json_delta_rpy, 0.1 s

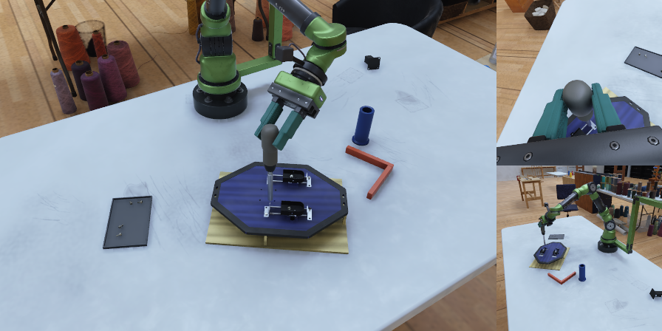R 491 -127 259, 27 -76 -59, -95 -31 -3, 34. Camera 1015 -469 768, -64 36 -68, 49 87 -1

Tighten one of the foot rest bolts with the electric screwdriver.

{"arm": {"position": {"x": -0.1, "y": -3.7, "z": -5.1}, "rotation": {"roll": 0.1, "pitch": 0.2, "yaw": -0.6}, "grip": 0.26}}
